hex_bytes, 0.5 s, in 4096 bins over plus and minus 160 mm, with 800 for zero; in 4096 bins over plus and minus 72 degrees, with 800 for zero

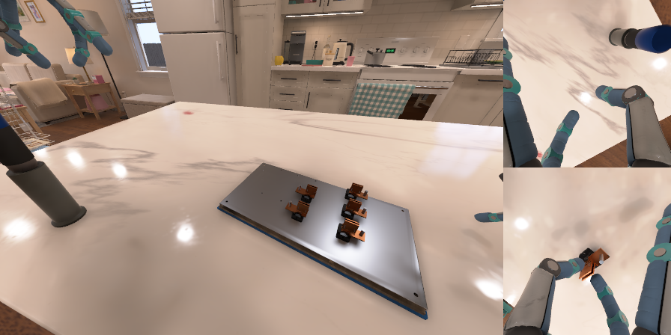R 402 224 94, 2 99 -17, 99 0 10, 15, tips 0 -14 123, 95 0 110, 0 15 123, -92 0 112. L -297 5 311, 0 100 0, -25 0 -97, 32, tips 0 23 123, 96 0 108, 0 -23 123, -95 0 110. Base. Camera 254, 0 56 83, 100 0 0

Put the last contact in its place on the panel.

800800800800800800FFF80086E8028008008008007A5805800800800800800800800800800BD9800800800800800800800800800800800800800800800
